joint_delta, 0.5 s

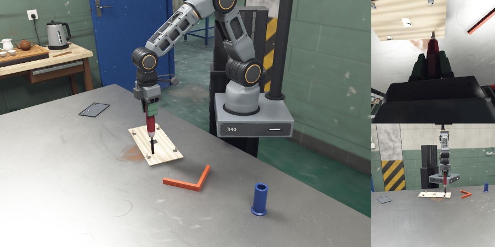R joints 58 18 108 0 55 -2, 280 -357 972, -2 2 -100, 83 55 0, 28. Torso joints 480. Base. Camera 1337 -185 1477, -88 -4 -47, -3 100 -2

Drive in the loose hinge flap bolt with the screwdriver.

R500509504499488501472 B500500500
